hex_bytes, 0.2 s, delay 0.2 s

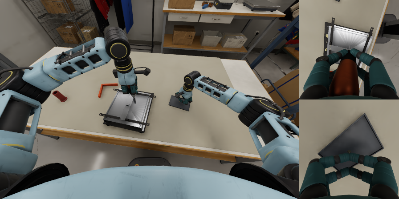R 237 605 409, 1 100 1, -53 0 85, 0, tips 19 -4 108, 19 5 108, -19 5 109, -19 -5 109. L -85 364 308, 3 100 7, 0 7 -100, 4, tips 21 10 128, 19 -10 129, -19 -2 129, -19 8 130. Base. Head 0 55. Camera 630, 0 82 57, 100 0 0

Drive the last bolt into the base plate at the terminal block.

8437DB767805803855FFF800800800800800800800800800800800800800800800800800800FF8800800800800800800800800800800800800800800800800800
